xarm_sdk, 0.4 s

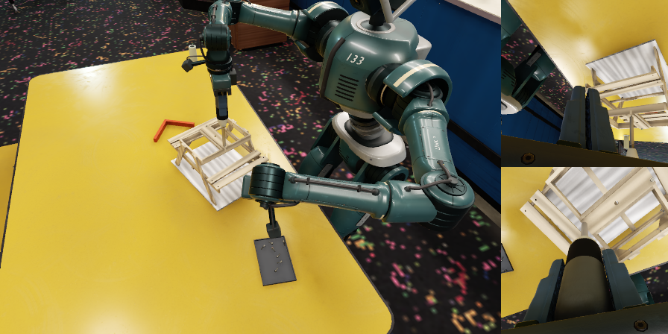R 444 -83 319, 0 0 -100, -18 -98 0, 36. L 431 242 275, -29 -51 -81, 87 -50 0, 2. Base. Camera 667 712 885, -26 -66 -70, -93 37 0
right.set_servo_cartesian([443.7, -83.0, 318.9, -179.9, -0.2, -10.2])
right.set_gripper_position(275)
left.set_servo_cartesian([430.7, 242.3, 275.1, 179.7, 35.6, 60.0])
left.set_gripper_position(13)
base.move(0.0, 0.0, 0.0)

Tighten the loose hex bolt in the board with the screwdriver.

right.set_servo_cartesian([443.8, -83.0, 314.7, -180.0, -0.1, -10.1])
right.set_gripper_position(0)
left.set_servo_cartesian([431.1, 242.0, 274.8, 179.8, 35.6, 60.0])
left.set_gripper_position(0)
base.move(0.0, -0.1, 0.0)
